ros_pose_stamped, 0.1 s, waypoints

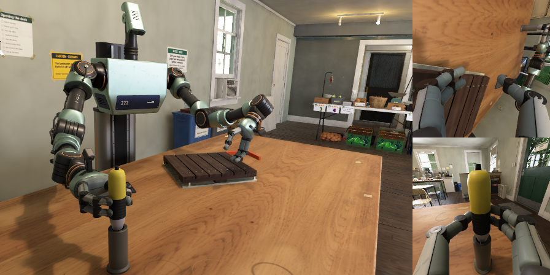R 823 -467 905, 100 5 -5, 5 -100 1, 26, tips 0 -22 145, 12 21 145, -12 21 147. L 654 72 892, 1 -71 -71, 1 -71 71, 57, tips 0 38 145, 12 -37 147, -12 -36 146. Base. Camera 1332 -723 1168, -70 68 -21, 69 72 5
right_pose: {position: {x: 0.8226, y: -0.4673, z: 0.9048}, orientation: {x: -0.725, y: -0.021, z: -0.688, w: 0.014}}
right_gripper: {position: 0.0259}
right_thumb: {thumb_x: 0.0000, thumb_y: -0.0222, thumb_z: 0.1452}
right_index: {index_x: 0.0115, index_y: 0.0208, index_z: 0.1455}
right_middle: {middle_x: -0.0115, middle_y: 0.0207, middle_z: 0.1466}
left_pose: {position: {x: 0.6541, y: 0.0717, z: 0.8917}, orientation: {x: 0.924, y: 0.007, z: 0.001, w: 0.383}}
left_gripper: {position: 0.0571}
left_thumb: {thumb_x: 0.0000, thumb_y: 0.0377, thumb_z: 0.1451}
left_index: {index_x: 0.0115, index_y: -0.0367, index_z: 0.1467}
left_middle: {middle_x: -0.0115, middle_y: -0.0363, middle_z: 0.1463}
base: {forward: 0.0000, left: 0.0000, turn_left: 0.000}

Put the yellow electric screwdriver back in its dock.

right_pose: {position: {x: 0.8226, y: -0.4673, z: 0.8966}, orientation: {x: -0.721, y: -0.022, z: -0.693, w: 0.017}}
right_gripper: {position: 0.0119}
right_thumb: {thumb_x: 0.0000, thumb_y: -0.0019, thumb_z: 0.1369}
right_index: {index_x: 0.0115, index_y: 0.0047, index_z: 0.1390}
right_middle: {middle_x: -0.0115, middle_y: 0.0014, middle_z: 0.1398}
left_pose: {position: {x: 0.6540, y: 0.0720, z: 0.8923}, orientation: {x: 0.923, y: 0.004, z: 0.003, w: 0.385}}
left_gripper: {position: 0.0581}
left_thumb: {thumb_x: 0.0000, thumb_y: 0.0380, thumb_z: 0.1450}
left_index: {index_x: 0.0115, index_y: -0.0373, index_z: 0.1464}
left_middle: {middle_x: -0.0115, middle_y: -0.0371, middle_z: 0.1463}
base: {forward: -0.0005, left: -0.0002, turn_left: 0.000}
